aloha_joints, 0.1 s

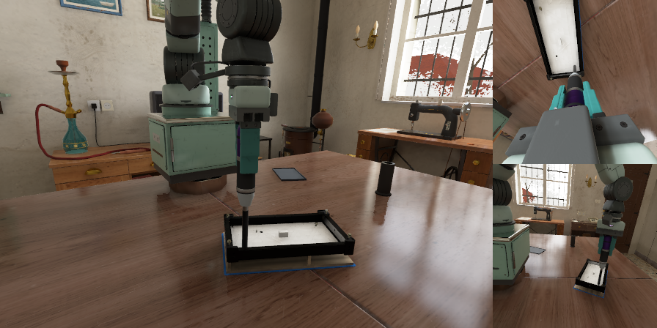R joints 21 35 17 112 -16 36 -62, 442 -92 195, 0 0 -100, 93 -37 0, 32. Camera 793 -322 307, -81 53 -27, 54 84 2
[0.372, 0.604, 0.295, 1.956, -0.285, 0.624, -1.081, 0.34]

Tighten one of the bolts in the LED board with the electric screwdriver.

[0.364, 0.608, 0.289, 1.959, -0.291, 0.613, -1.072, 0.24]
